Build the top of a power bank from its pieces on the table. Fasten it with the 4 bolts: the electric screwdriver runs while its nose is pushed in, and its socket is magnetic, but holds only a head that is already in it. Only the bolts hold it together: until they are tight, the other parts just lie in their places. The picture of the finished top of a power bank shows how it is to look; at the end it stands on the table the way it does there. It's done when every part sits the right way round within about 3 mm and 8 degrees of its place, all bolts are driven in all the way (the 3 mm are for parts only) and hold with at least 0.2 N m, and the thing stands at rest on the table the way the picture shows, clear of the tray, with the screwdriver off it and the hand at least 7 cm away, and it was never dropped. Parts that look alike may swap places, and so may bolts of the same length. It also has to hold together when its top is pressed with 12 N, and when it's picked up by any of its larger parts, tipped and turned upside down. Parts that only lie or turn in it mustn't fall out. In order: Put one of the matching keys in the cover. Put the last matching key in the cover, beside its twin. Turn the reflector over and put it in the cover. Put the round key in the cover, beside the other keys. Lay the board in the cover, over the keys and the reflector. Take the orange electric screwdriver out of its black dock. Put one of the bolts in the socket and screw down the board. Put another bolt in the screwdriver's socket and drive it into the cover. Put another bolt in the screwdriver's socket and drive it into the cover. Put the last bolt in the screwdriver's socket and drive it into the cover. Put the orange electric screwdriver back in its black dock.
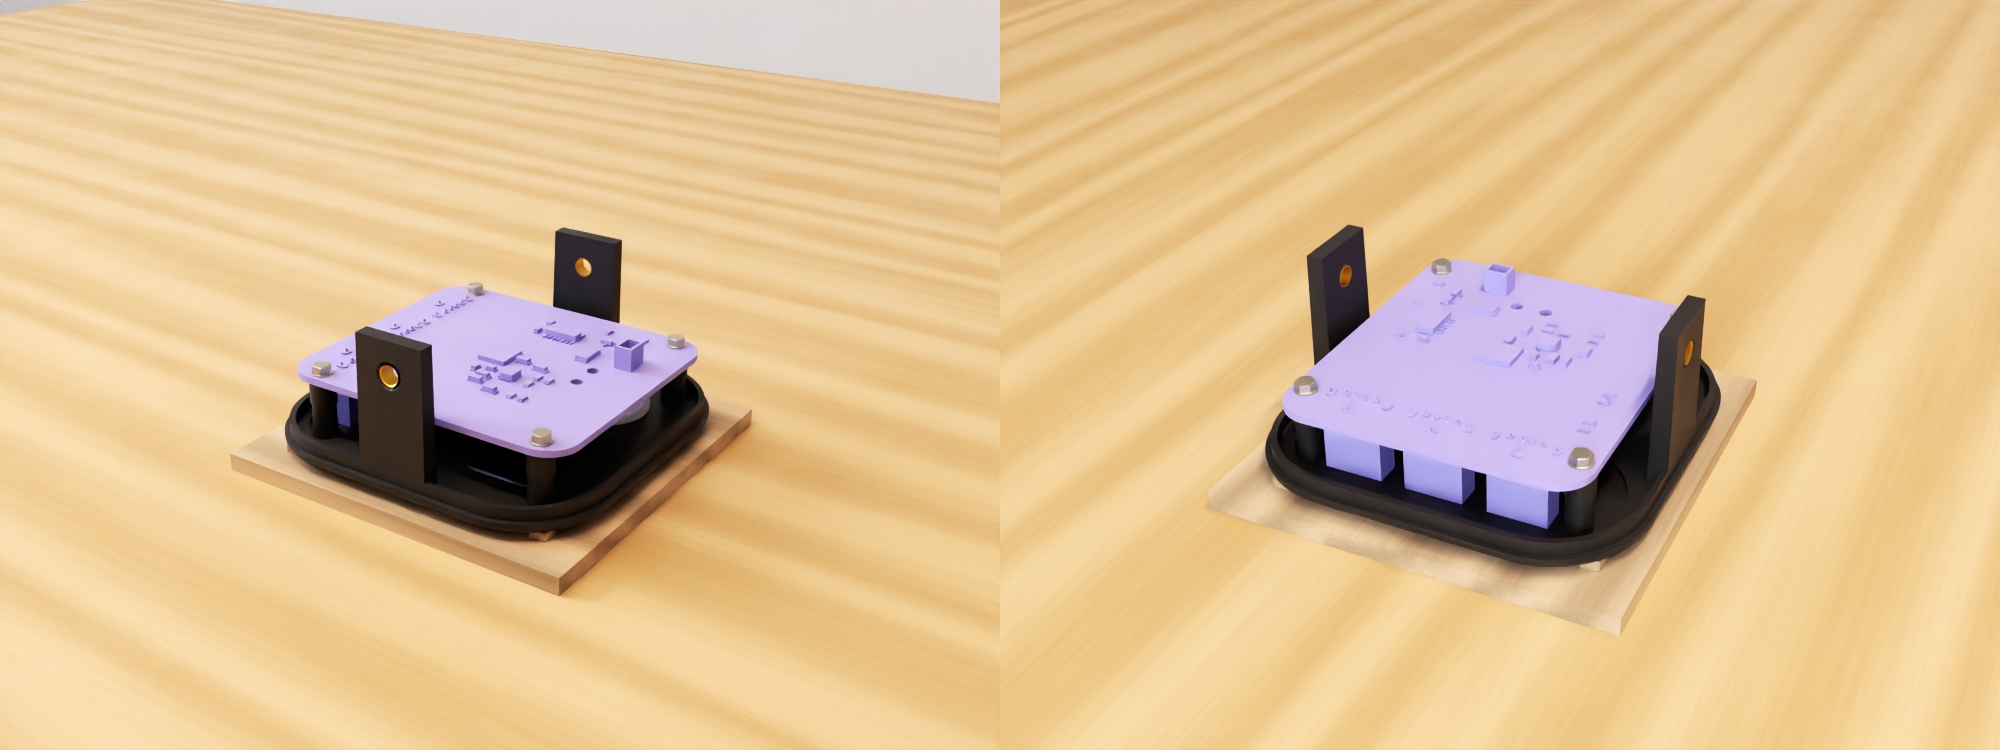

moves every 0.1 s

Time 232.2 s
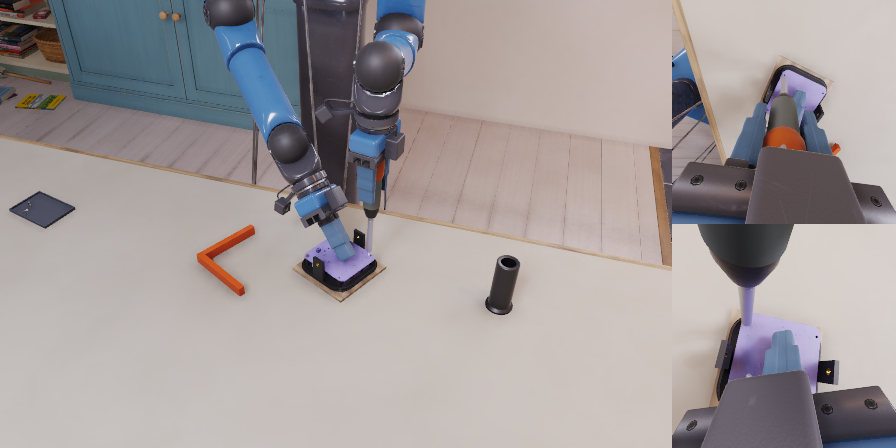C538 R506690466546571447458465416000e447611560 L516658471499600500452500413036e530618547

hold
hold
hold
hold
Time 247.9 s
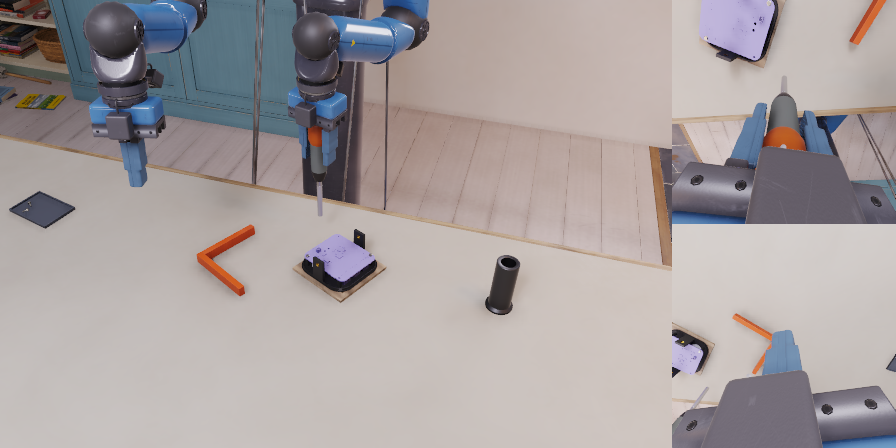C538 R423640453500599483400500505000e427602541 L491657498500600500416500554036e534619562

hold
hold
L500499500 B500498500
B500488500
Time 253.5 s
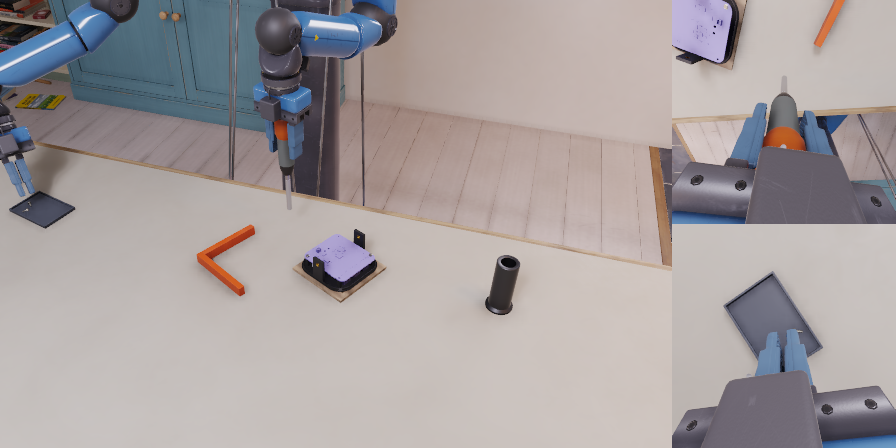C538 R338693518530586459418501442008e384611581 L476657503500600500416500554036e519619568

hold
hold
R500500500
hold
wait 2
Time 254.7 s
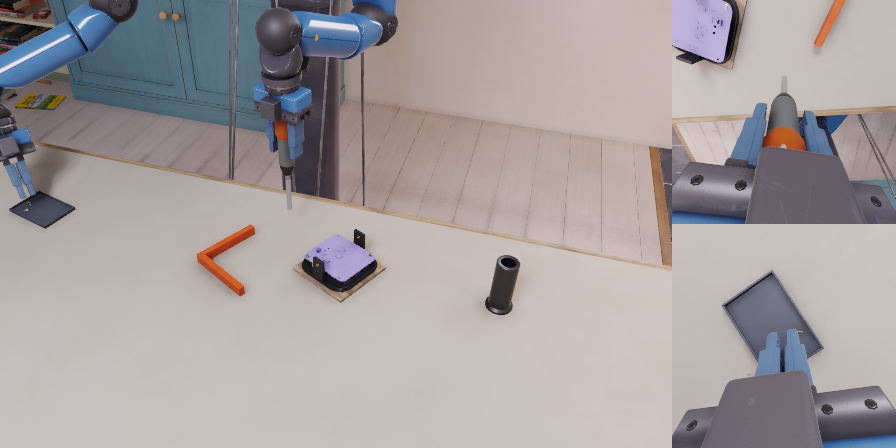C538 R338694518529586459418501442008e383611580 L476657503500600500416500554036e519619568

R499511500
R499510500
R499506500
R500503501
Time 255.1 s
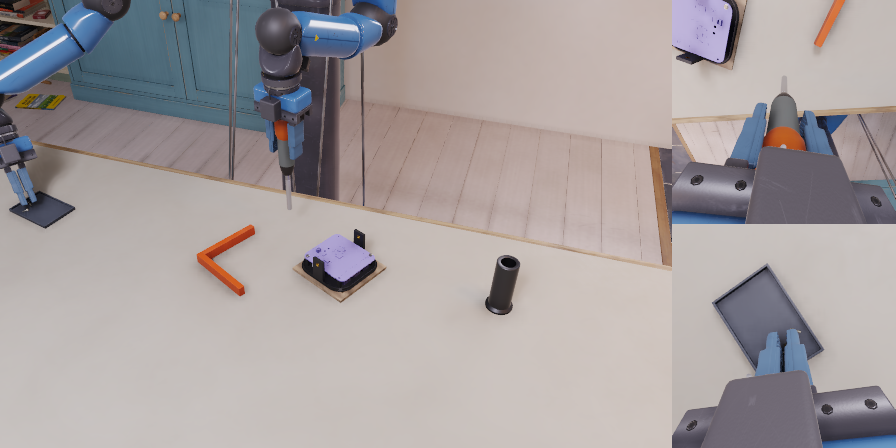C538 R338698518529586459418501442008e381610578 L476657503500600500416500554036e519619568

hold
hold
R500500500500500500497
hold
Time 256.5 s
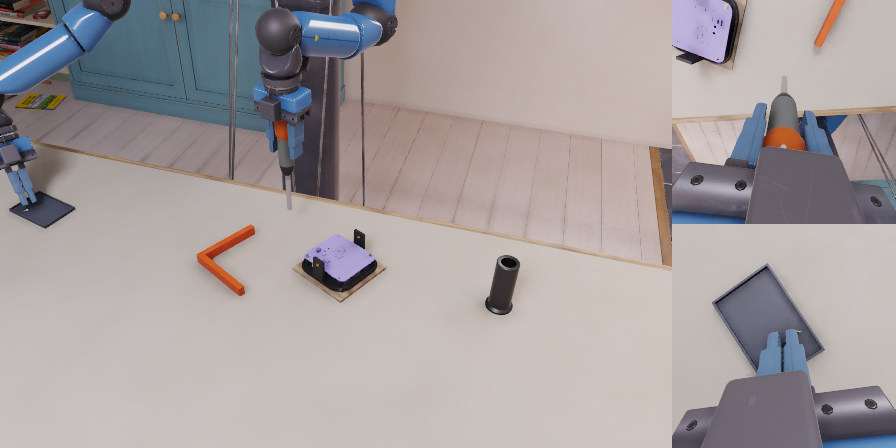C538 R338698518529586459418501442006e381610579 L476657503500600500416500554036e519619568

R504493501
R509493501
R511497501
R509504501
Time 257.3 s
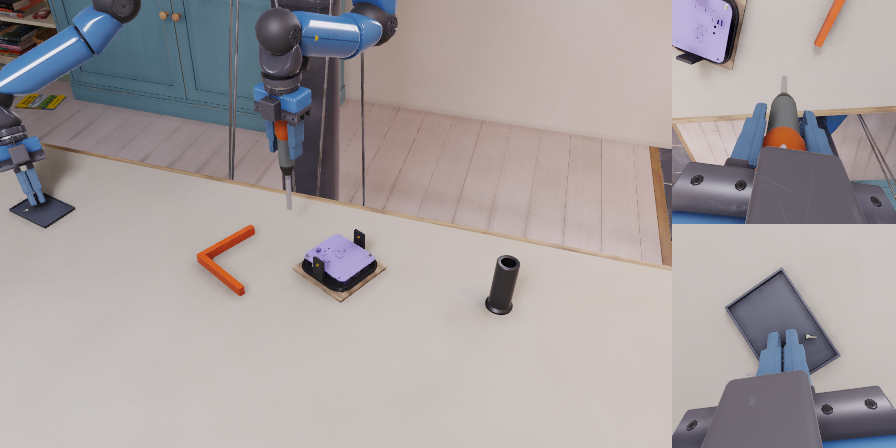C538 R342699518529586459418501442006e385612580 L476657503500600500416500554036e519619568

hold
hold
hold
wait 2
R500500500500500501505
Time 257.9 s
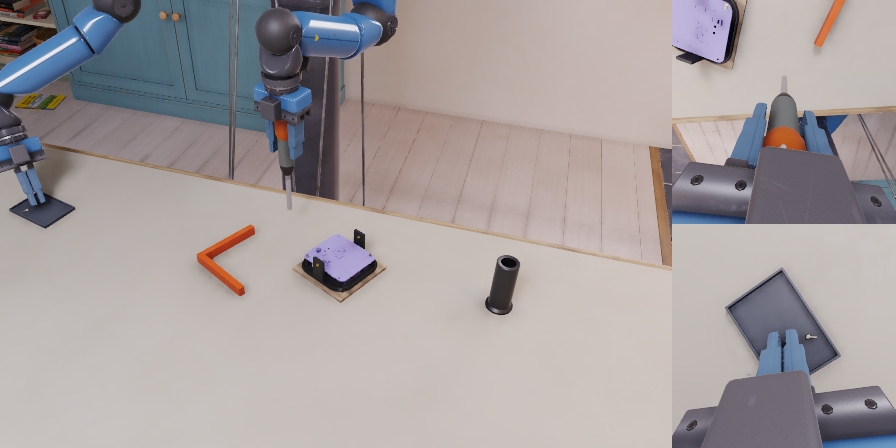C538 R342699518529586459418500442006e385612580 L476657503500600500416500554036e519619568

hold
hold
hold
R500499500
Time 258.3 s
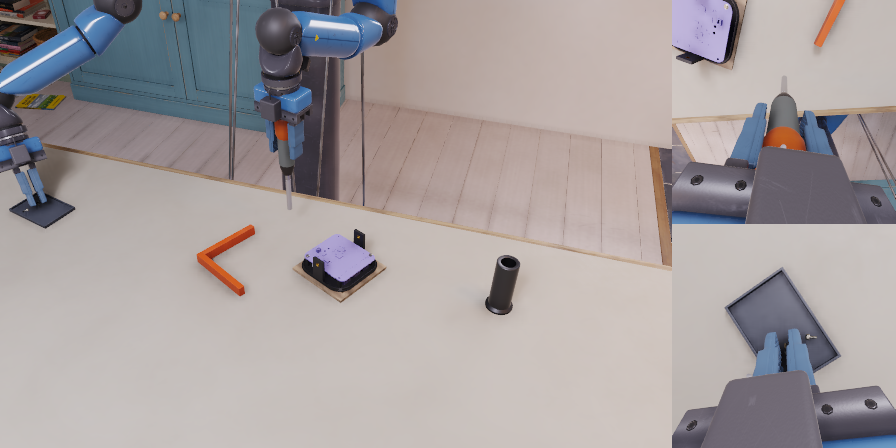C538 R342699518529587459418500442011e386612581 L476657503500600500416500554036e519619568

R500496500501500500500
R501492501503500501500
R504489501509499504500
R506489501516498508497
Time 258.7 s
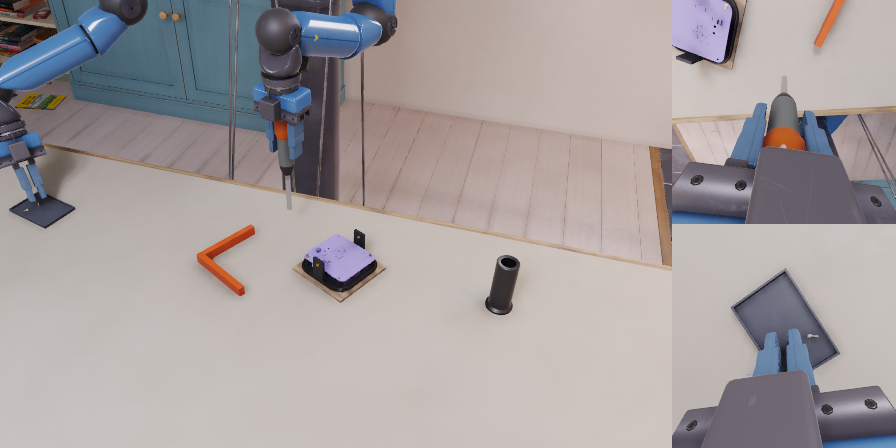C538 R343695518525592468419502442011e388613581 L476657503500600500416500554036e519619568

R504493500522498514507
R501498498524500517500
R497500496519501516500
R496501497511501511500
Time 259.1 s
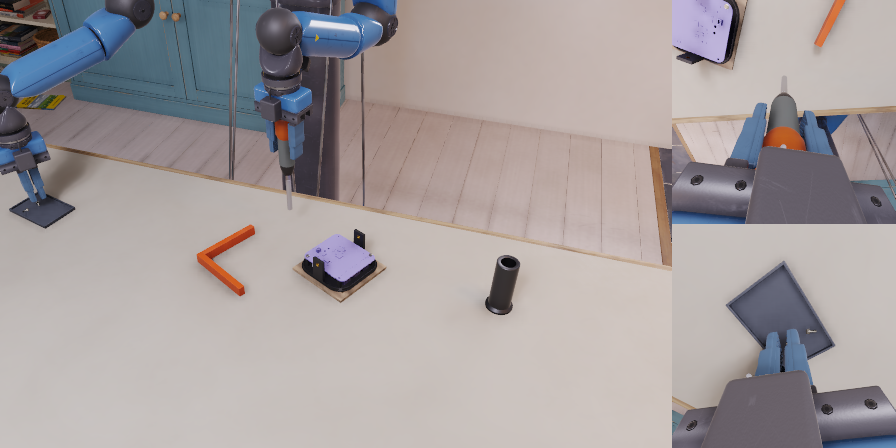C538 R343694517503600498418501442008e393613576 L476657503500600500416500554036e519619568

R498501499505501506500
R499500500
hold
hold
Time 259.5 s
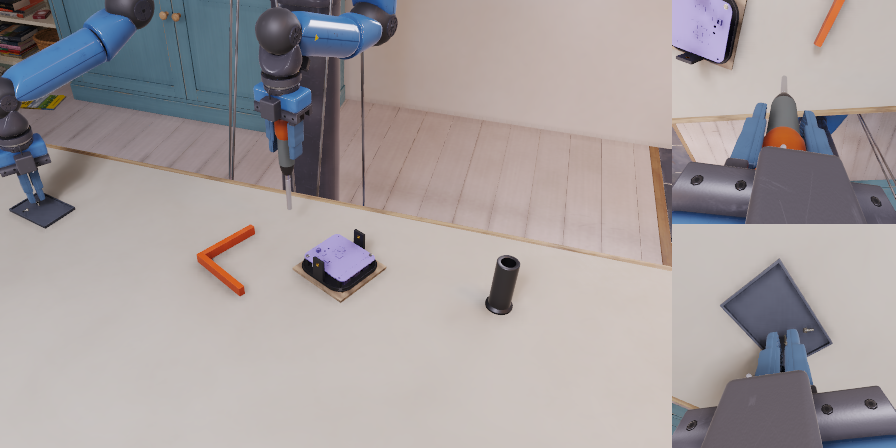C538 R342695517500600501418500443008e393613575 L476657503500600500416500554036e519619568

hold
hold
R500500500
hold
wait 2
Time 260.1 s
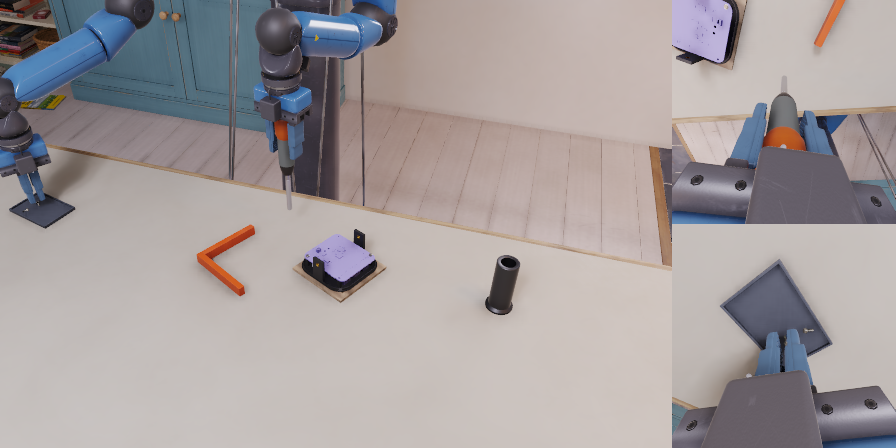C538 R342695517500600500418500443008e393613575 L476657503500600500416500554036e519619568

hold
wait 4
R500501500
R501504500
R501507500500501499500
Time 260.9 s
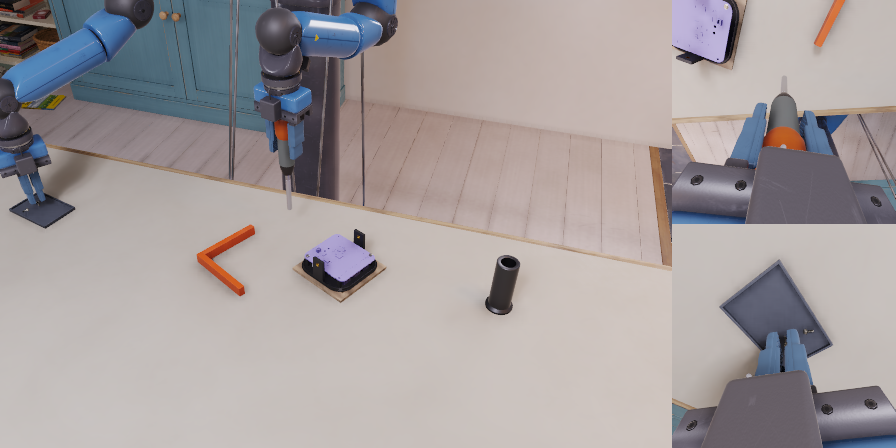C538 R343696517500600500418500443008e393613575 L476657503500600500416500554036e519619568

R501510500500502499500
R500510499500502500500
R500508499
R500506500
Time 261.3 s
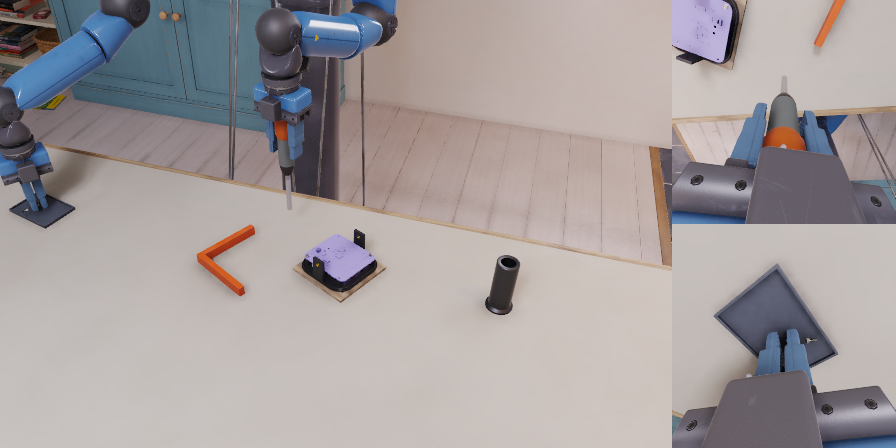C538 R343700517500600501417501445008e392612573 L476657503500600500416500554036e519619568

R500504501
hold
hold
R500501500500500500497
hold
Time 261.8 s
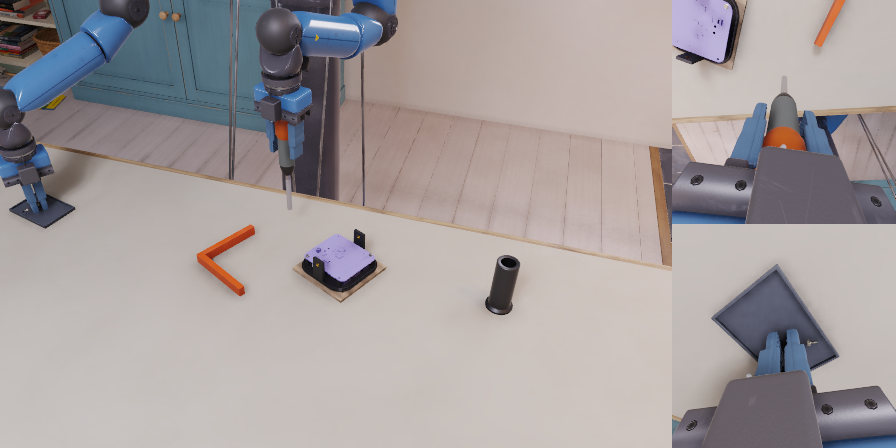C538 R343701517500600500417500445008e391612573 L476657503500600500416500554036e519619568

hold
hold
R501501501500500500497
hold
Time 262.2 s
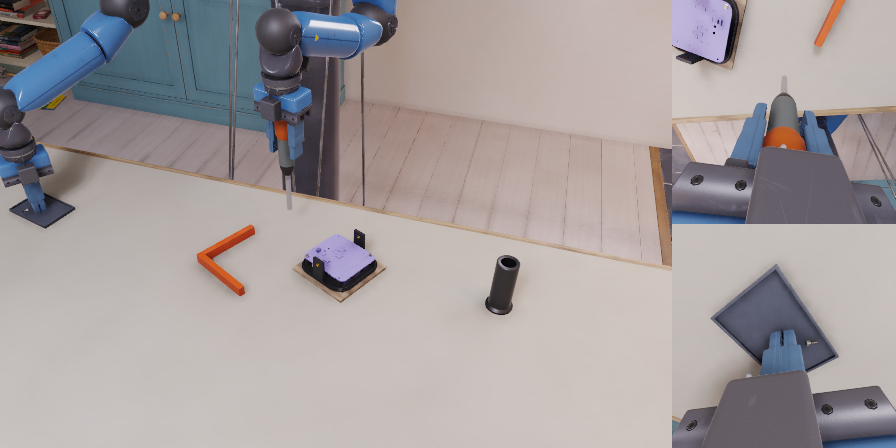C538 R343701517500600500417500445002e392612573 L476657503500600500416500554036e519619568

hold
R501501501501500500504
hold
hold
hold
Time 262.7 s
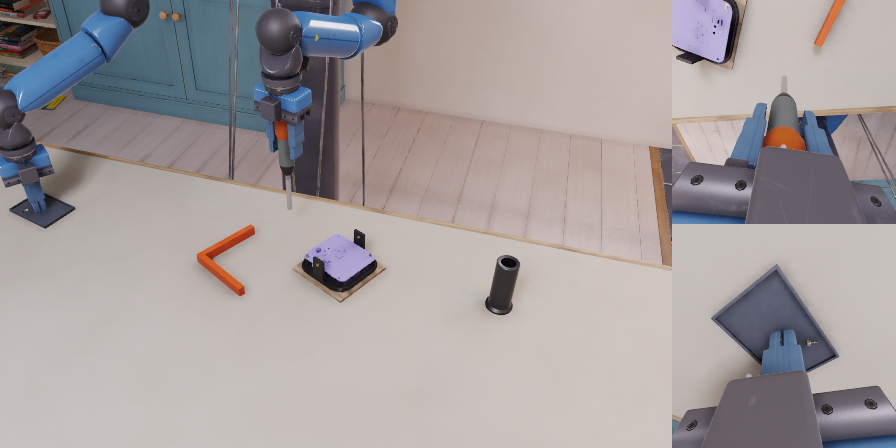C538 R343701517500600501417500445002e392612573 L476657503500600500416500554036e519619568

hold
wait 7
R500498501 L500497497499503502500
R501494500 L499495492498508506500
R505487496498502499500 L499490482495514512500
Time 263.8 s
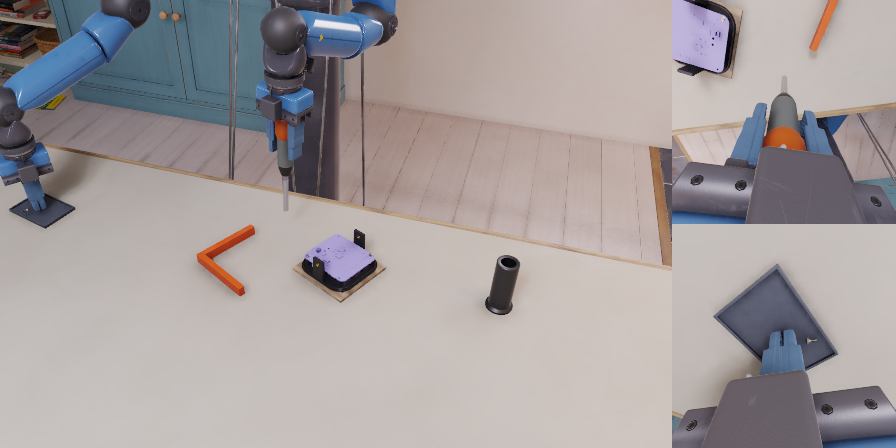C538 R343699516500600501416500445002e392612573 L476656501494600499421496561036e519619568

R512483492496505497500 L500486472492521516500
R523482486494509495500 L501481465487525518500
R533484478491513493500 L502477460483525518500
R541488474490516490500 L503479462483522515500
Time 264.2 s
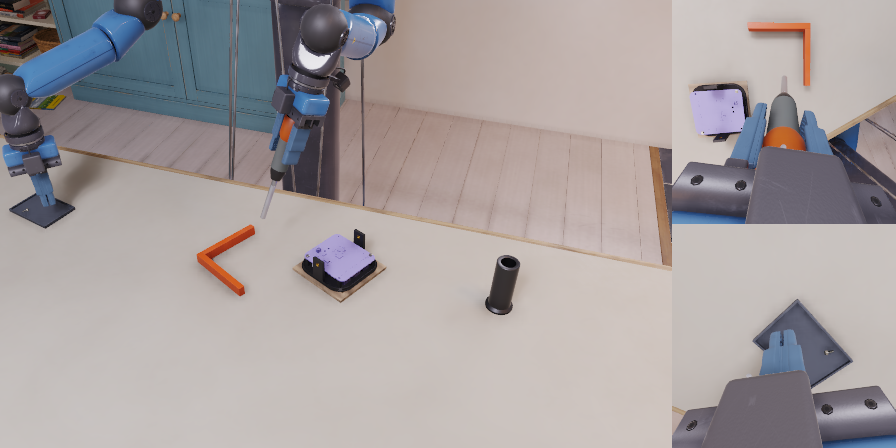C538 R352692510506599491410501456002e397614577 L476649487468594488446492584036e517619566

R545490473490518488500 L502484468484517511500
R546492472490518487500 L499493477488510506500
R548494473490518485500 L497501487494505503500
R549494475491518483500 L496505495497502501500
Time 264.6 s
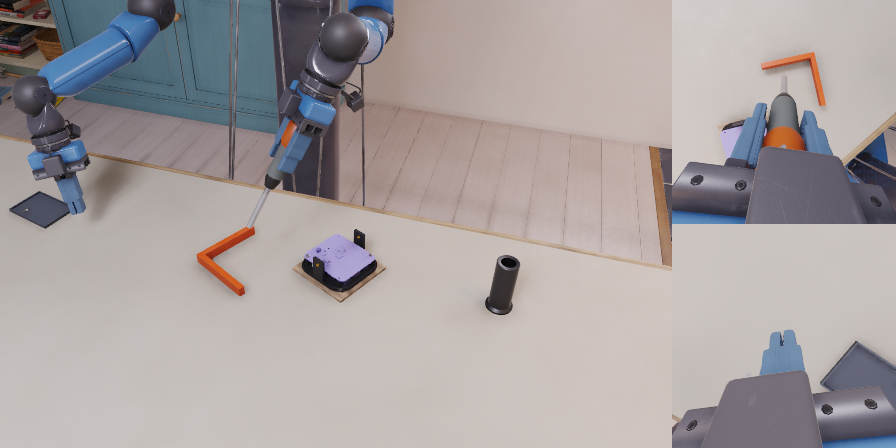C538 R375689497521593472403517484002e403616580 L476646476454587479463502593036e517619563

R549494476493518482500 L497505498
R549493477495519481500 L498502500500500500500
R550492479496519480500
R550491480497518478500
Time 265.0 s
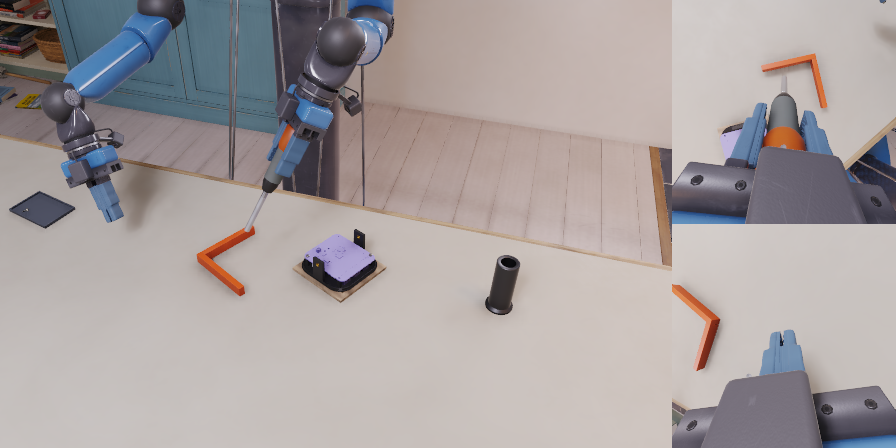C538 R397685487536583457411544509002e407617583 L475647476454587479463503593036e517619563

R550490482499518476500
R550488484501518475500
R550487485503518474500
R550486485505518472500
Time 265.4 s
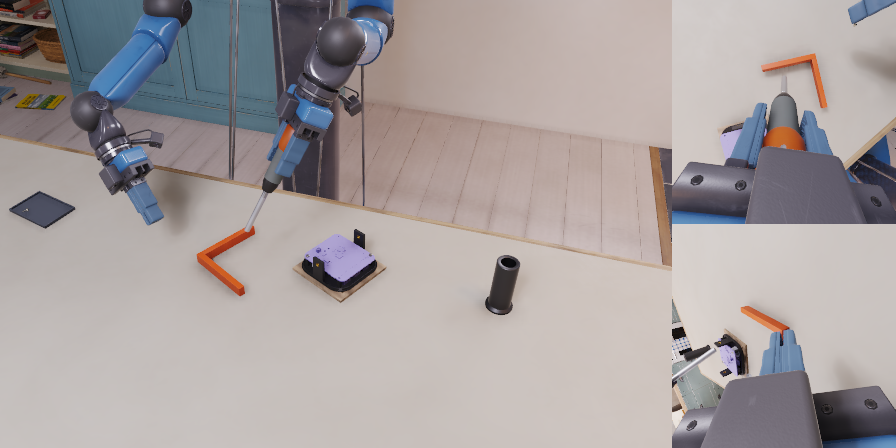C538 R419680480552568447439572532002e410617584 L475647476454587479463503593036e517619563

R551485486507518471500
R551486488510518470500
R550487489512518468500
R546491488515520467500
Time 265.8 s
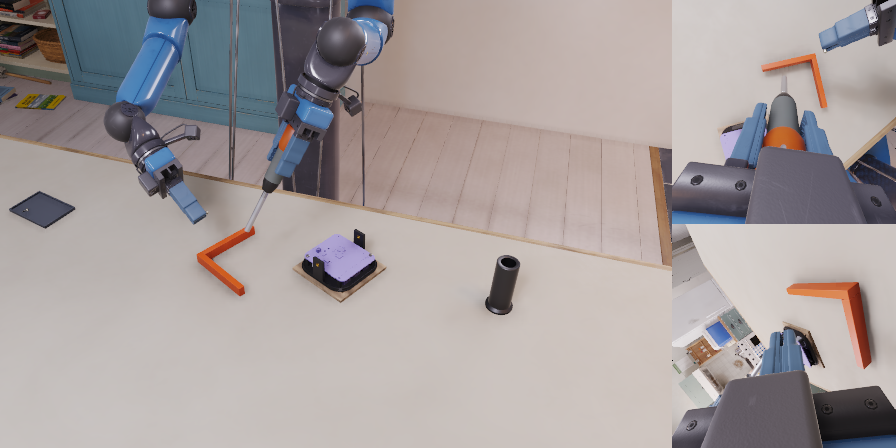C538 R441674474563550441488582556002e412617584 L475647476454587479463503593036e517619563

R542498488518521467500
R534508488520522469500
R526517488521522473500
R517519490518518480500
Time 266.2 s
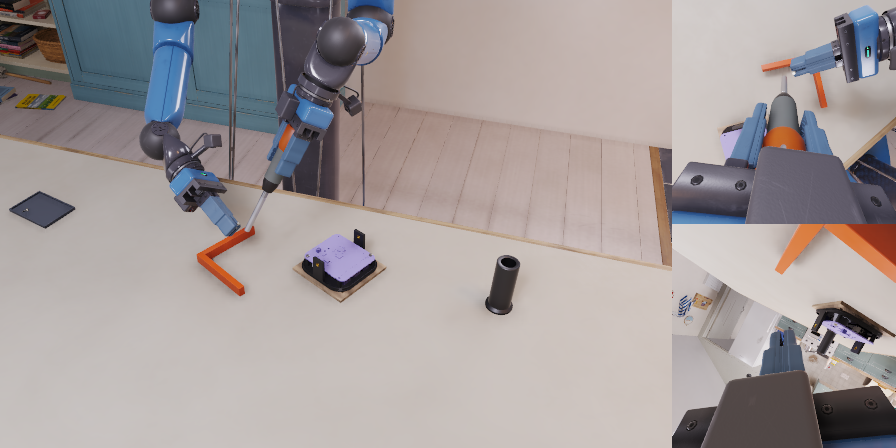C538 R455679469563541434540556573002e415617579 L475647476454587479463503593036e517619563

R510516493513513487500
R504510497508508493500
L500499501
hold
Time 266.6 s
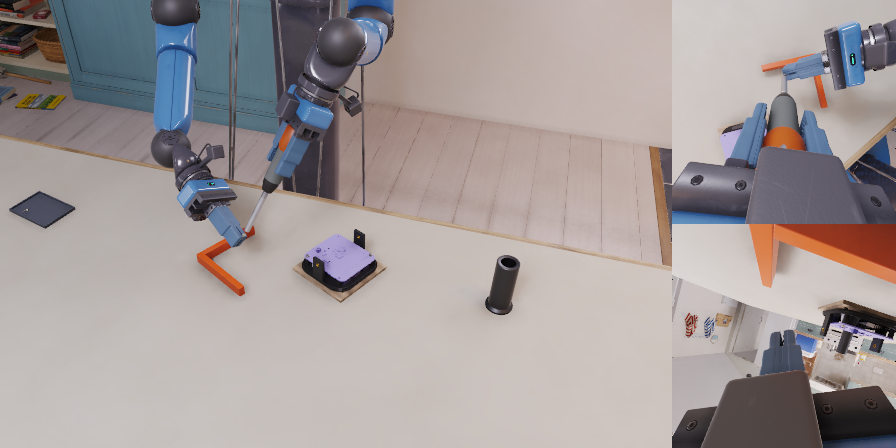C538 R456682467560542432551545573002e416616576 L475647476454587479463503593036e517619563

R500500501
hold
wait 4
L500499500
L499500500
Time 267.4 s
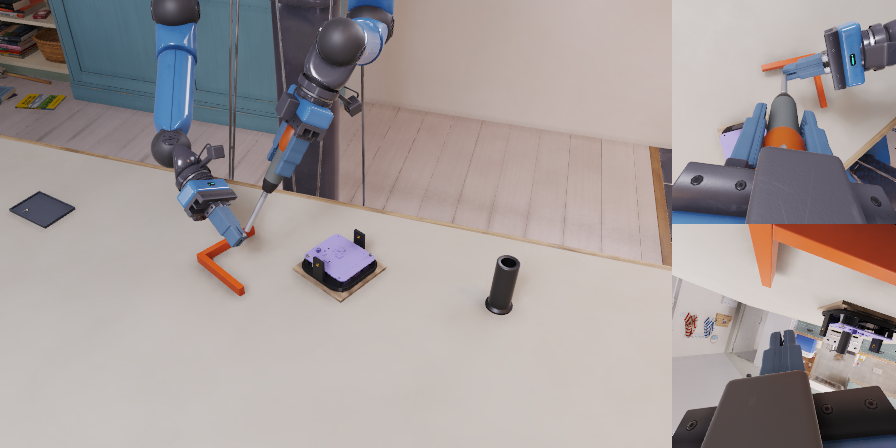C538 R457682467560542432551545573002e416616576 L475647476454587479463503593036e517619563

L498501499
L498502499499501500500
L498503500498504500500
L499502501492515497500
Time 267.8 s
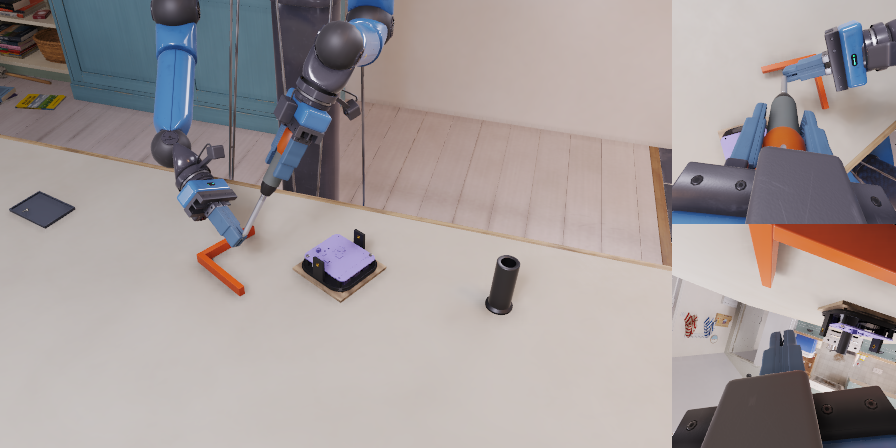C538 R456682467560542432551545573002e416616576 L474649475454586479465504594036e517619563

L500500501486527494500
L500499500484530492500
L500499500485526493500
L500499500497505499500
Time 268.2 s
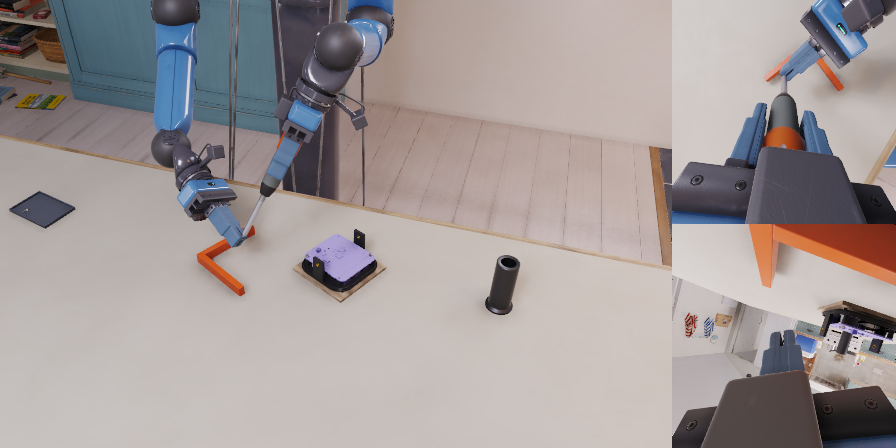C538 R456682467560542432551545573002e416616576 L474649475454586480502524597036e517619563

L500499500510481505500
L500499500517468508500
L500499500518464509500
L500499500519464509500
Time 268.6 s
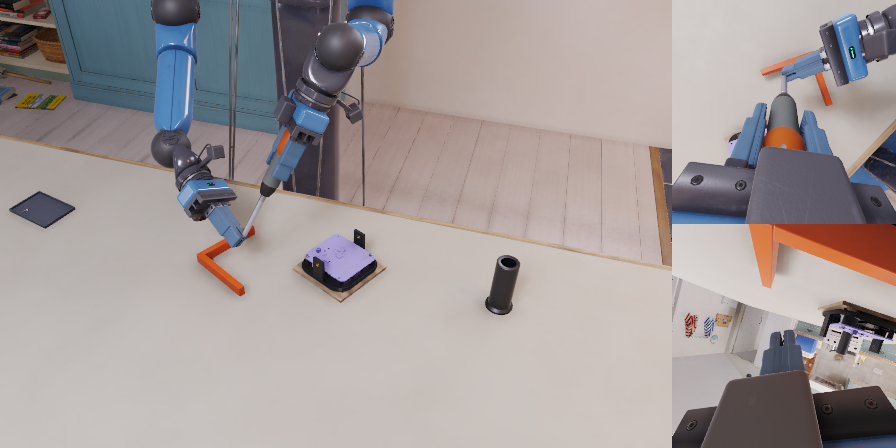C538 R456682467560542432551545573002e416616576 L474649475454586479466504594036e517619563

L500499500519464509500
L499499499517467508500
L499500500514472507500
L500500500509483504500
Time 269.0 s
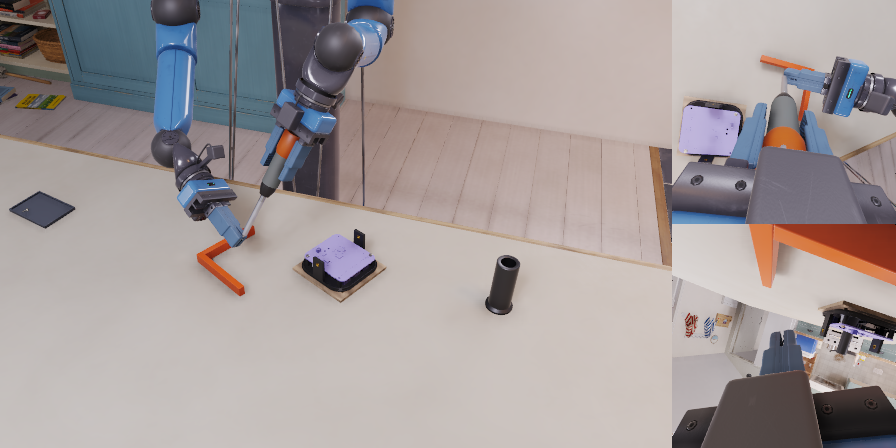C538 R457682467560542432551545573002e416616576 L474649475454586479427477564036e517619563

L500499500
hold
L500498500499500500500
hold
hold
